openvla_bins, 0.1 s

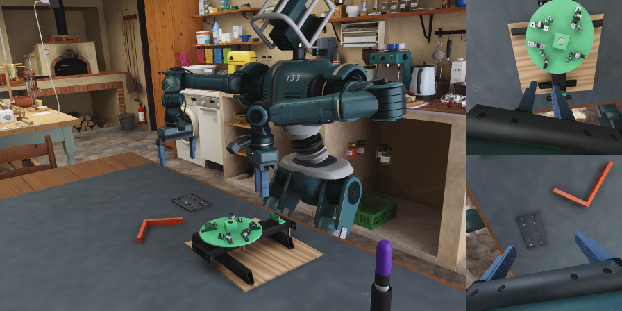R -195 12 1386, 6 96 28, -79 21 -57, 110. L 77 94 1061, 4 96 27, -29 -25 92, 29. Base. Camera 584, -5 -96 -28

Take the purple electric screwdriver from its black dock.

128 128 128 128 128 128 254 128 128 128 128 128 128 67 128 141 128
